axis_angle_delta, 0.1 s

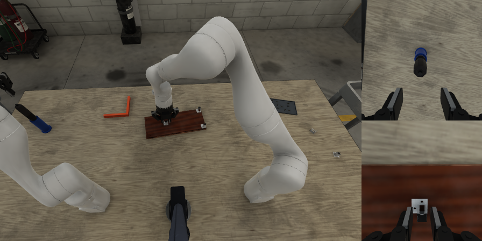R 415 43 53, 0 0 -100, 13 -99 0, 24. L 419 667 286, 0 0 -100, 22 -98 0, 51. Camera -90 -4 813, 55 -3 -84, -5 -100 0

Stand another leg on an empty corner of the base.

right position: -0.1 -0.6 1.8; gripper: 2.9
left position: 0.0 0.0 0.0
